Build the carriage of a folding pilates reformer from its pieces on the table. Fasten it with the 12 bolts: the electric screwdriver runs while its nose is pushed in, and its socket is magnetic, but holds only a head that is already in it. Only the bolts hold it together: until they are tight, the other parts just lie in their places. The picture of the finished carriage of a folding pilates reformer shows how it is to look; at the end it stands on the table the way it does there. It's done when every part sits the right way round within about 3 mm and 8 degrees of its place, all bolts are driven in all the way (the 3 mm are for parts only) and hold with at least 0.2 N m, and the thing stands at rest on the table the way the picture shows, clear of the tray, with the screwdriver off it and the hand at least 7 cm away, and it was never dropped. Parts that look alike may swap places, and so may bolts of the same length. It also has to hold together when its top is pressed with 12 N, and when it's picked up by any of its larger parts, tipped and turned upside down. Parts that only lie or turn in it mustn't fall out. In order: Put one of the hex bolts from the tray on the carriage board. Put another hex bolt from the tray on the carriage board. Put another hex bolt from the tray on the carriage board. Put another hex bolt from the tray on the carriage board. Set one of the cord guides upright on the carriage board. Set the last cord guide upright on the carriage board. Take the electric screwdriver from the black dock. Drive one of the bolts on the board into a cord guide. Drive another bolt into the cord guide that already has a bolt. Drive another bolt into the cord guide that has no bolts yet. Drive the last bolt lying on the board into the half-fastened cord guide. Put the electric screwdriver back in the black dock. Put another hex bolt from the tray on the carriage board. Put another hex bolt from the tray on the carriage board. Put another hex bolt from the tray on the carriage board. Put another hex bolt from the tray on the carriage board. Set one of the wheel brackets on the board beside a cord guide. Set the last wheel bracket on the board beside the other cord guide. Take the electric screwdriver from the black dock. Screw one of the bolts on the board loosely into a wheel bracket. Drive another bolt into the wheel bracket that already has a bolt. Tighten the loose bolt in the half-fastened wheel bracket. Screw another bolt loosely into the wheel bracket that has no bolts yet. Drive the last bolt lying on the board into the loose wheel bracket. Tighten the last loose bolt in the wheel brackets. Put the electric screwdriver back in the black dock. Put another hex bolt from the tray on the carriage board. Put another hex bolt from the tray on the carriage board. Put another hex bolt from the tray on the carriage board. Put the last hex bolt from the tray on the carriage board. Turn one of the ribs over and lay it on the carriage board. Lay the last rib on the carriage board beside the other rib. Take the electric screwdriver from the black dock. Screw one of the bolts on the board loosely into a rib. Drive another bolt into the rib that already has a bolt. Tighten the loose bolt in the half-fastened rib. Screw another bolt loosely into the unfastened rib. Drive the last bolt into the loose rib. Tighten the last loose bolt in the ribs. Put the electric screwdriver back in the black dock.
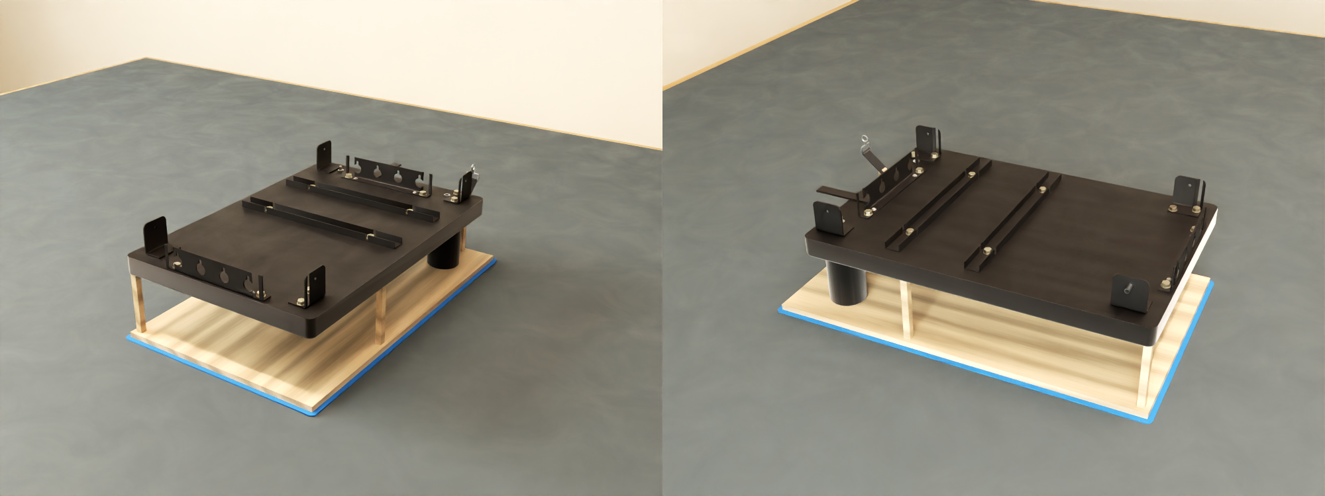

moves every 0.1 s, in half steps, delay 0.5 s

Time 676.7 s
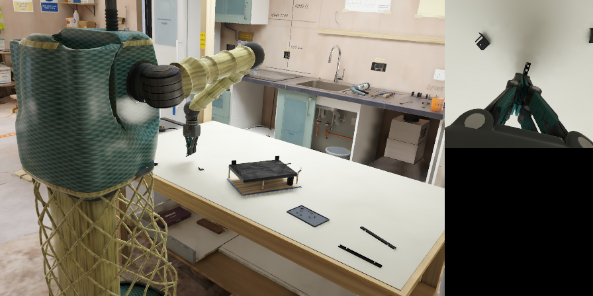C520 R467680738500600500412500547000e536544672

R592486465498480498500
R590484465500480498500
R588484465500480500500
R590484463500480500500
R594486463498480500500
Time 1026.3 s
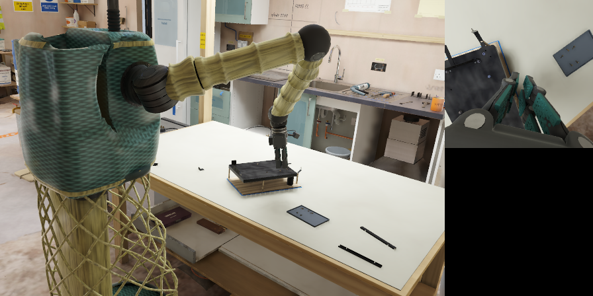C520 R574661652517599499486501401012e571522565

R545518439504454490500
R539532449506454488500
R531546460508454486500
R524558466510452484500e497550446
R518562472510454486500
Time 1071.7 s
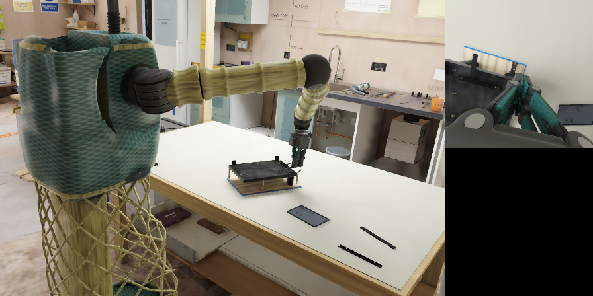C520 R592668676500600500538500407000e575546576

R498506500
hold
hold
hold
hold
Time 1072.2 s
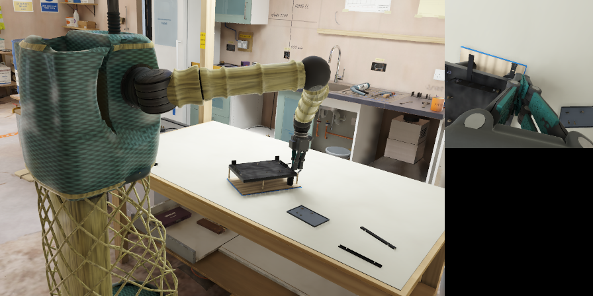C520 R592671676500600500537500407000e576548577

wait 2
R500500502
hold
R498502500
R498504500
R498504500
R498504500
hold
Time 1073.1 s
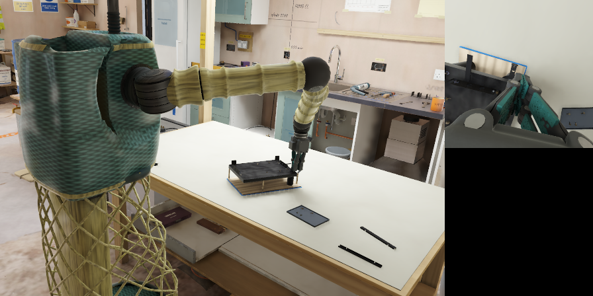C520 R592672676500600500537500407000e576548577

R500504500
R500506500
R500500500
hold
hold
hold
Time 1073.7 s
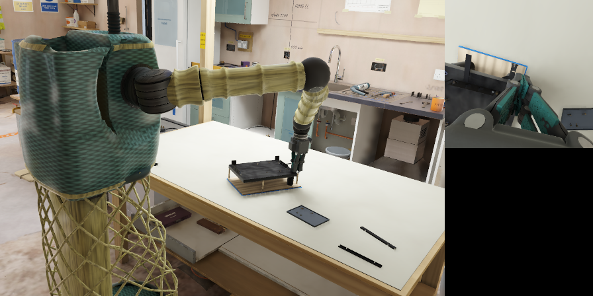C520 R592673676500600500537500407000e576548577

hold
hold
hold
hold
R498500500500500500514
R498500500500500500504
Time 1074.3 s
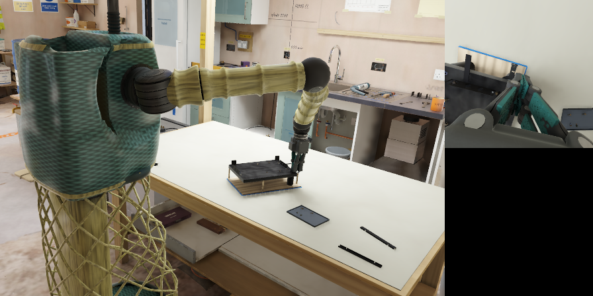C520 R592673676500600500537500407000e576548577

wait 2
R500498500
R500494500
R500488500
R498478500
R498472500500500500503
R498470500
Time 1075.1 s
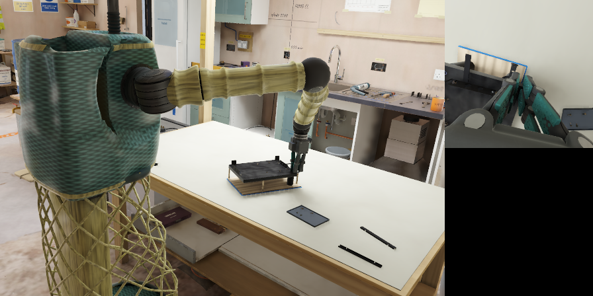C520 R592673675500600500537500407010e576548577

R498472500
R500480500
R500486502
hold
hold
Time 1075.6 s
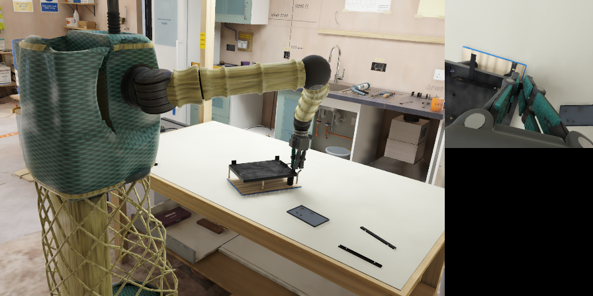C520 R592667675500600500537500407013e575545575

R498500500500500500504
hold
hold
R500498500500500500497
hold
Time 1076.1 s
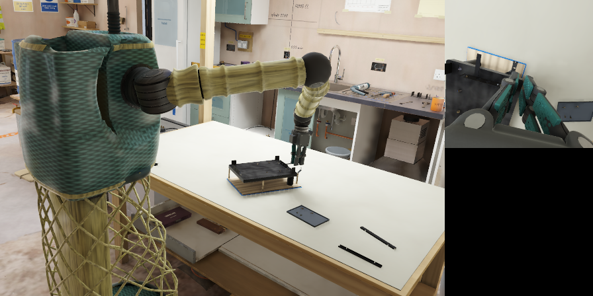C520 R592664676500600500537500407013e575544574

hold
R498500500500500500507
hold
hold
hold
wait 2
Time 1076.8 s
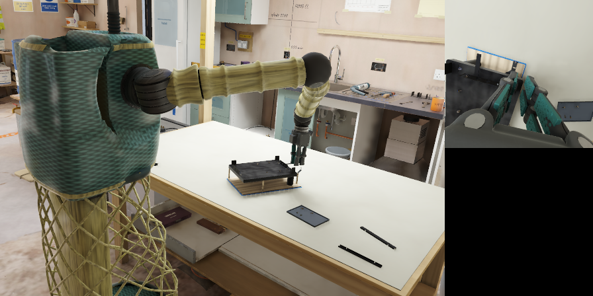C520 R592664675500600500537500407017e575544574

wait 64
R500498500
R500492502
R500488502
R498488500
R498488500
R500488500
R500490500
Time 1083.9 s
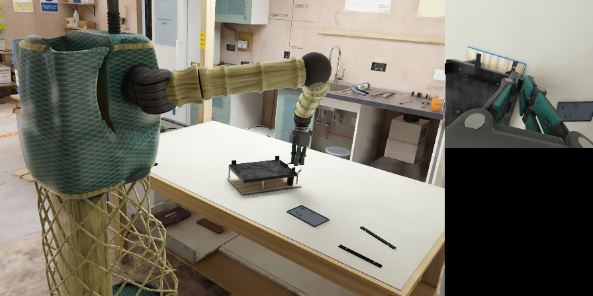C520 R592664676500600500537500407014e575544574

hold
hold
hold
hold
hold
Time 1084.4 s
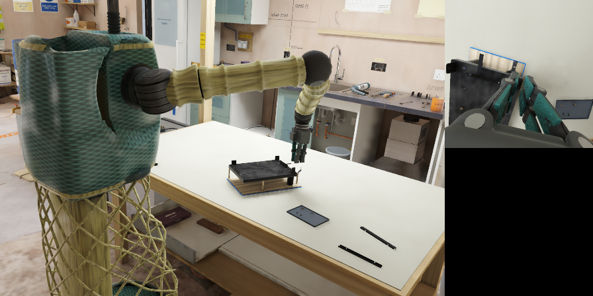C520 R592661675500600500537500407014e575542573

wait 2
R496498506 B500500507
R488498524500496500500 B500500519
R475500552500492500500 B500500533
R463500570498490500500 B500500545
R457500575498490498500 B500500556
R457498563500490498500 B500500564
R459498551500492500500 B500500570
R466498536500494500500 B500500572
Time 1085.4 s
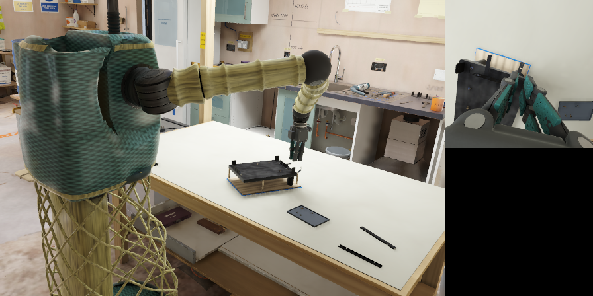C520 R587660687500600500542501409014e575542588

R476500522502496500500 B500500572
R490498506502498500500 B500500568
R508498492 B500500560
R528498480500504500500 B500500550
R546500467500508500500 B500500537
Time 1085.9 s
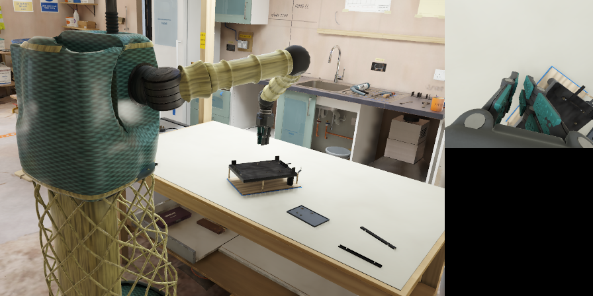C520 R546660743500600499569500427014e563544646

R560498461502510500500 B500500524
R569498455502510500500 B500500511
R569498453500510500500
R557500459500510500500
R534500476500506500500
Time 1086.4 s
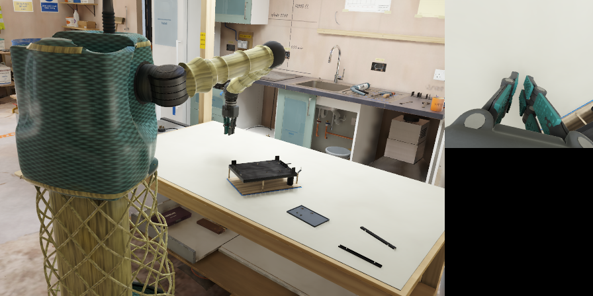C520 R509661772500600499583499444014e551543677

R516500490
R504498496498502500500
R500498496
hold
R500500500
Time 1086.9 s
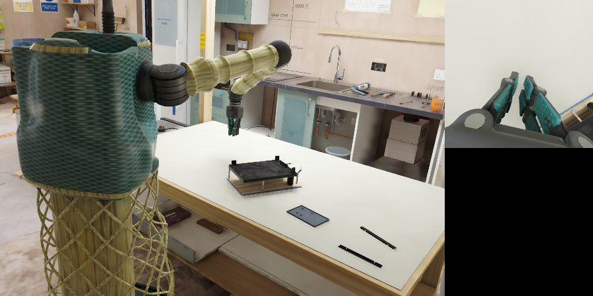C520 R521661764500600500579500439014e559542667

R498500502
R498498500
hold
hold
R498500498500500500504
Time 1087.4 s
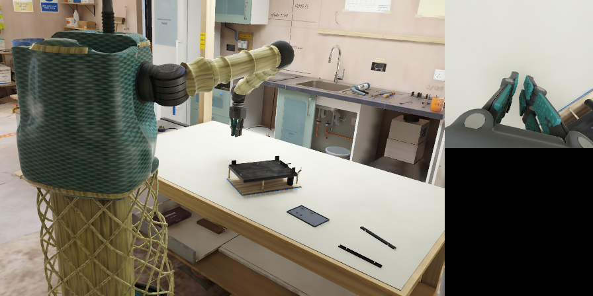C520 R522660763500600500579500438014e560542666

R488502496500498500500
R476504492500496500500
R458506487500492500500
R440510483500488500503
R422512479500484500500
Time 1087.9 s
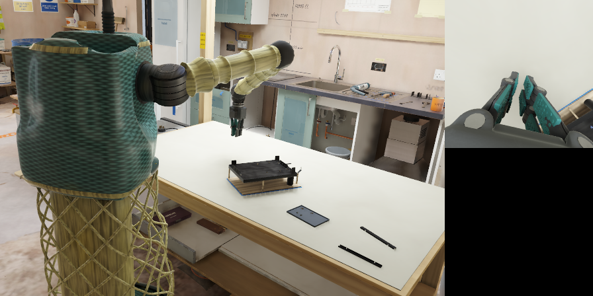C520 R522660763500600500579500438014e560542666

R412514475500482500504
R410514473500482500500
R408514471500482500503
R408514471500482500500
R410516469500482500503
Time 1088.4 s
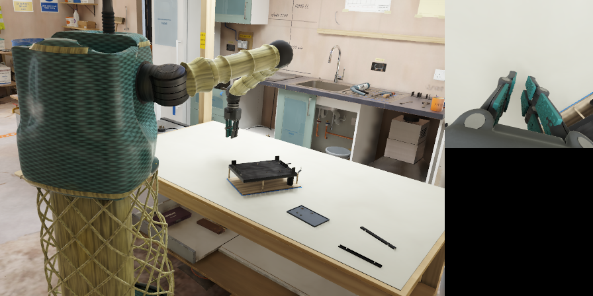C520 R511663760500600500583500444021e557542669

R410516469500482502500
R408516471500482502500
R408516475500482500500
R408514475500482500504
R408514473500482500500
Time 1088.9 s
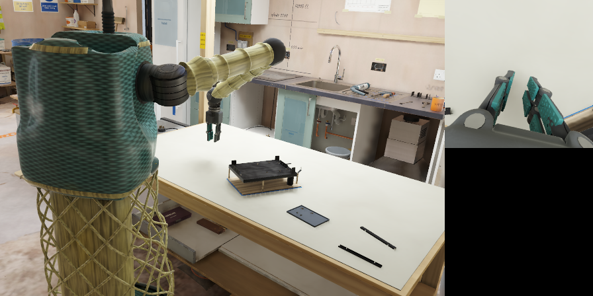C520 R486667753501600500592499460032e549541679

R408514471500482500500
R410516473500482502500
R412518475500482502500
R412516473500482500500
R412514471500482500503e443518541
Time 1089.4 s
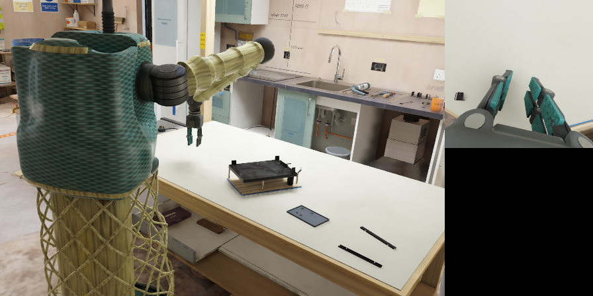C520 R461671745501600500597499477035e537541691

R414516471500482502500
R420518475500484502503
R436518479500488500500
R452518483500490500500
R472514488
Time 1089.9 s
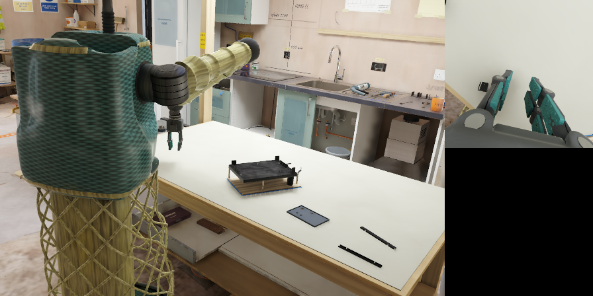C520 R436676738501600500600499494036e522544703

R490510496
R498506498
hold
R500500500500498500500
hold
